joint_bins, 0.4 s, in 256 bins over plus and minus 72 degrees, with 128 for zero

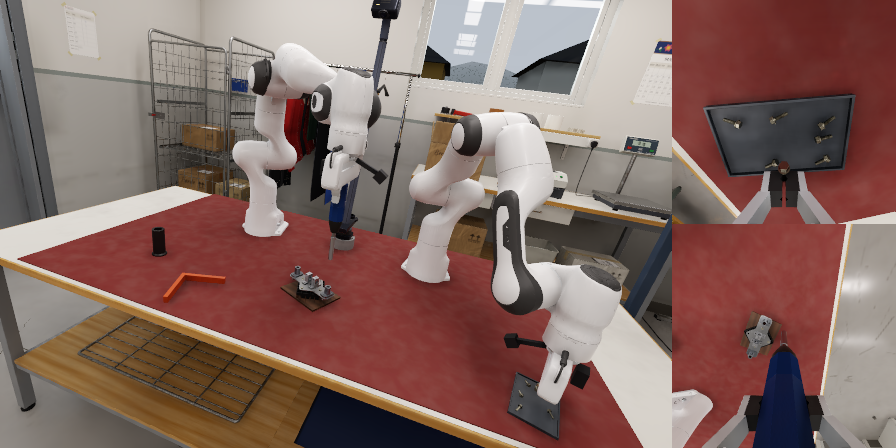R joints 39 15 8 94 -2 71 -43, 509 97 362, 0 0 -100, 100 -1 0, 34. L joints -11 34 -17 117 19 31 26, 573 646 55, 0 0 -100, -93 37 0, 3. Camera 1262 304 576, -90 -25 -35, -31 94 13

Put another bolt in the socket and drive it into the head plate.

128 128 128 128 128 128 128 77 127 122 133 131 133 138 128 1
